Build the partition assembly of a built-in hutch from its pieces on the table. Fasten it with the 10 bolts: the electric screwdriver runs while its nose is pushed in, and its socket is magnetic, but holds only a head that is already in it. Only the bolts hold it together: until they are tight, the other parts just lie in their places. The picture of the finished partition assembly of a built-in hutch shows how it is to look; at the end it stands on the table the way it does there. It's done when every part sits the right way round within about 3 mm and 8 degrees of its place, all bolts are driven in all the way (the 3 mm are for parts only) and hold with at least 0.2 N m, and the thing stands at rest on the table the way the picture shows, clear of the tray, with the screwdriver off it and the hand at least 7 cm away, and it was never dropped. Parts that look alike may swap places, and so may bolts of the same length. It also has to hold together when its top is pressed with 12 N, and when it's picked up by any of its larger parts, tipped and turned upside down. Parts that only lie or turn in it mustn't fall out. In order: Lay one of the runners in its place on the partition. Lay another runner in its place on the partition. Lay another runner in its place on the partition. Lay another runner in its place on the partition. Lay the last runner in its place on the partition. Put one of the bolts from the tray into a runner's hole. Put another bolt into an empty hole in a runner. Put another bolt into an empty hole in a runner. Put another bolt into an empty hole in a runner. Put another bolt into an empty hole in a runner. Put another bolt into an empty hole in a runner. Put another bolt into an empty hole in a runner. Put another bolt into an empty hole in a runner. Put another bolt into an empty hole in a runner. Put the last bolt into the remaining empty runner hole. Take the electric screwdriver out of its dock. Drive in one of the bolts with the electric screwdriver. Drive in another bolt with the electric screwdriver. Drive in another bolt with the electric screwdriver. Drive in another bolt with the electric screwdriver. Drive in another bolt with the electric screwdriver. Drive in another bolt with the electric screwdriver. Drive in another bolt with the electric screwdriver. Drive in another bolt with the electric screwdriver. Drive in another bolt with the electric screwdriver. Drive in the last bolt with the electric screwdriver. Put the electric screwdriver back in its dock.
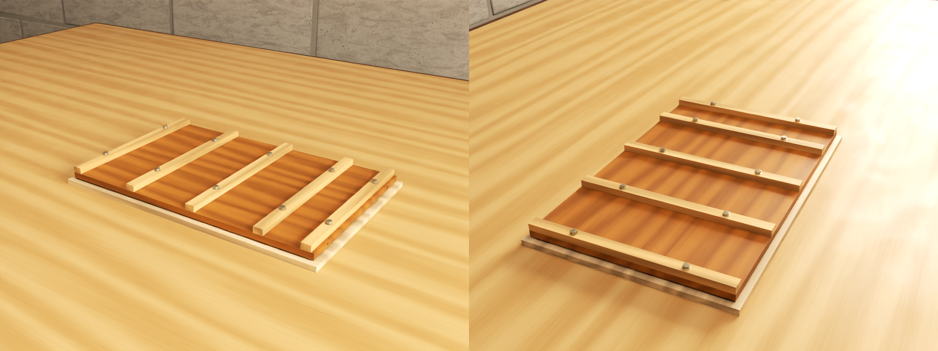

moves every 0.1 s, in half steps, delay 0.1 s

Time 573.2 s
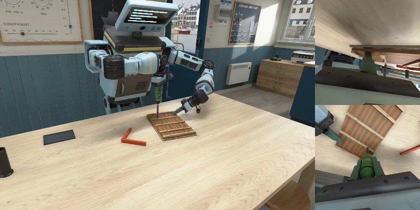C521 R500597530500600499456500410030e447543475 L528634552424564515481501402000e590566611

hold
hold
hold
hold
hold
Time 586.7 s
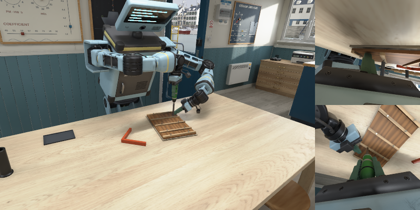C521 R526597539500600499456499410030e467542490 L528634552424564515481501402000e590565610

hold
R502502496
R504502497
R504502500
R504502505
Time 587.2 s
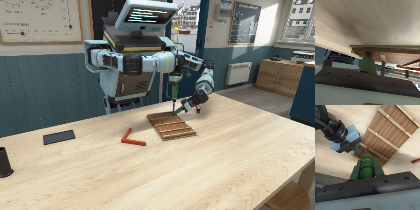C521 R527597539499600500456499410030e467542490 L528634552424564515481501402000e590566610

R503502504
R499502502
R497502501
R496502498
R497502496
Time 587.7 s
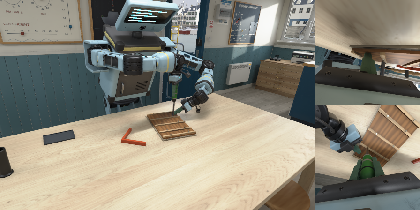C521 R526597540500600499456499410030e467542491 L528634552424564515481501402000e590566610

hold
R502502496
R504502497
R505500498
R504498500
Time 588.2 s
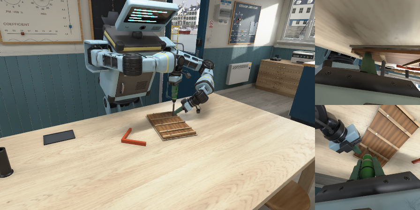C521 R526598539500600500456500410030e467543490 L528634552424564515481501402000e590566610

R504498502
hold
R500498500
hold
hold
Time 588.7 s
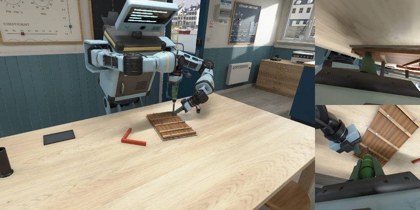C521 R527598539499600499457499410030e467543491 L528634552424564515481501402000e590566610

hold
hold
hold
hold
hold
hold
